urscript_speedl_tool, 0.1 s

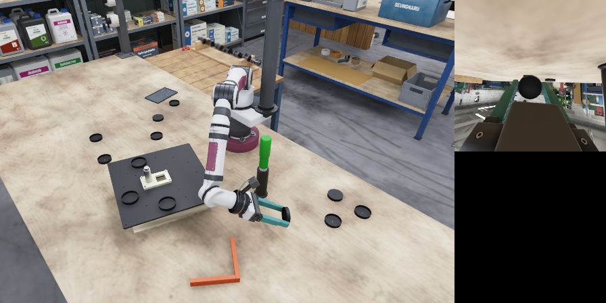R 172 760 667, 87 48 10, -12 -1 99, 51. Camera 810, 0 61 79, 100 -1 0

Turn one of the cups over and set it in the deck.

speedl(in_tool([0.044, 0.035, -0.183, -0.01, 0.65, 0.05]), a=5)
rq_move(106)
